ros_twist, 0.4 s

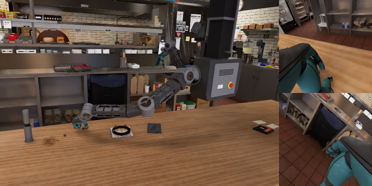R 597 14 373, 0 0 -100, 100 -1 0, 96, tips 15 -12 123, 21 106 124, 4 106 125, -13 107 122. L 380 818 12, 25 -27 -93, -79 -62 -3, 14, tips 17 -26 107, 17 -68 108, 6 -43 74, -10 -40 66. Base. Camera -889 1178 623, 81 -52 -27, -53 -85 3

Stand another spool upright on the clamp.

right_twist: {linear: {x: 0.000, y: 0.000, z: 0.000}, angular: {x: 0.00, y: 0.00, z: 0.00}}
right_gripper: {position: 0.096}
right_thumb: {thumb_x: 0.000, thumb_y: 0.000, thumb_z: 0.000}
right_index: {index_x: 0.000, index_y: 0.000, index_z: 0.000}
right_middle: {middle_x: 0.000, middle_y: 0.000, middle_z: 0.000}
right_ring: {ring_x: 0.000, ring_y: 0.000, ring_z: 0.000}
left_twist: {linear: {x: -0.003, y: -0.017, z: -0.010}, angular: {x: -0.01, y: -0.01, z: 0.13}}
left_gripper: {position: 0.014}
left_thumb: {thumb_x: 0.000, thumb_y: 0.000, thumb_z: 0.000}
left_index: {index_x: 0.000, index_y: 0.000, index_z: 0.000}
left_middle: {middle_x: 0.000, middle_y: 0.000, middle_z: 0.000}
left_ring: {ring_x: 0.000, ring_y: 0.000, ring_z: 0.000}
cmd_vel: {linear: {x: 0.000, y: 0.000}, angular: {z: 0.000}}
